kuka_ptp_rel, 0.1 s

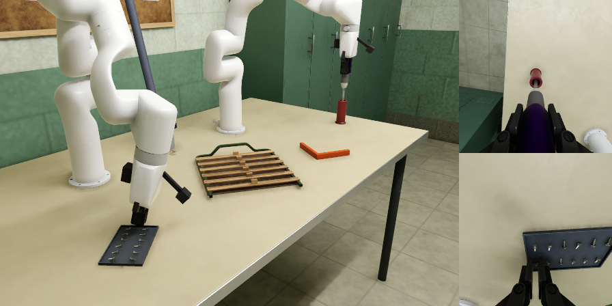R joints 21 9 -25 139 -11 43 -32, 429 -390 47, -19 -18 -96, 59 -80 3, 8. L joints 4 13 -61 105 12 69 -50, 375 728 247, 0 0 -100, 17 -99 0, 36. Camera 1127 -812 512, -64 68 -37, 73 68 -2

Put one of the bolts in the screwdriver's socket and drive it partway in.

R: PTP_REL {A1 -0.03, A2 0.49, A3 0.12, A4 0.18, A5 0.18, A6 -0.64, A7 0.03}
R: GRIP(8.9)
L: GRIP(0.0)
